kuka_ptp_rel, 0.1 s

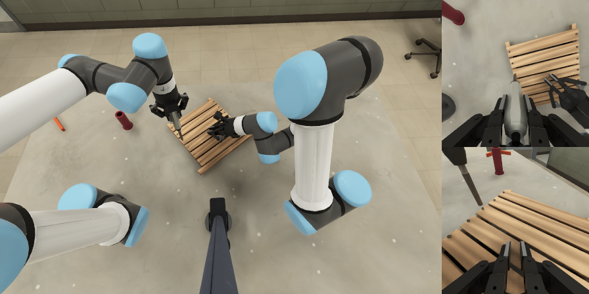R joints 23 31 143 215 57 148, 386 6 52, 30 72 -63, 92 -38 0, 15. L joints 24 -13 120 107 90 46, 354 143 224, 0 -1 -100, 37 -93 1, 27. Camera -97 -3 844, 45 -2 -89, -5 -100 0

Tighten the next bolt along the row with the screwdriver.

R: GRIP(15.0)
L: PTP_REL {A1 0.08, A2 0.03, A3 0.11, A4 0.14, A5 0.00, A6 0.08}
L: GRIP(16.8)
